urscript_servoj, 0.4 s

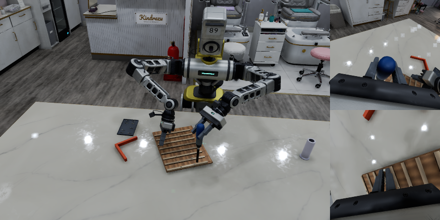R joints 113 39 -126 107 -110 64 -28, 522 -216 59, 45 -17 -88, -88 -24 -41, 6. L joints 106 20 -101 72 -79 32 6, 642 -39 244, 57 -63 -53, -74 -67 0, 34. Torso joints 282. Base. Camera 1492 -57 940, -82 -12 -57, -15 99 0
servoj([1.9648, 0.6813, -2.1936, 1.8615, -1.9176, 1.1216, -0.4879]) # right
rq_move(241) # right
servoj([1.8508, 0.3405, -1.7612, 1.2556, -1.3813, 0.5556, 0.1060]) # left
rq_move(176) # left
set_torso([0.282])
set_base([0.000, 0.000, 0.0000])

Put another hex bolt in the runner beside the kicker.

servoj([1.9465, 0.6385, -2.1746, 1.8158, -1.9404, 1.0098, -0.9828]) # right
rq_move(255) # right
servoj([1.8531, 0.3410, -1.7604, 1.2565, -1.3806, 0.5573, 0.1064]) # left
rq_move(254) # left
set_base([0.000, 0.000, 0.0001])
